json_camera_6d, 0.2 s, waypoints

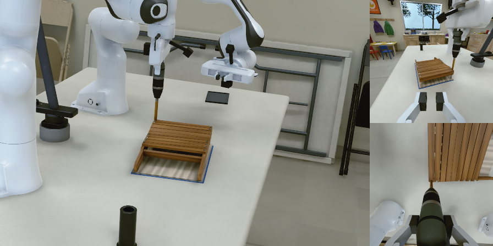R -85 -180 1938, -7 94 34, -14 33 -93, 37. L 132 -165 2127, -44 34 -83, -89 -22 39, 14. Camera 751, 8 -94 -34
{"right": {"position": [-0.085, -0.180, 1.938], "rotation": [0.988, 0.116, -0.104, -0.137, 0.331, -0.934], "gripper": 0.037}, "left": {"position": [0.132, -0.165, 2.127], "rotation": [0.052, -0.916, -0.398, -0.895, -0.220, 0.389], "gripper": 0.014}}

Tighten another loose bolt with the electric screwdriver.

{"right": {"position": [-0.086, -0.175, 1.939], "rotation": [0.988, 0.116, -0.105, -0.138, 0.331, -0.933], "gripper": 0.001}, "left": {"position": [0.131, -0.165, 2.127], "rotation": [0.052, -0.916, -0.398, -0.895, -0.220, 0.389], "gripper": 0.014}}
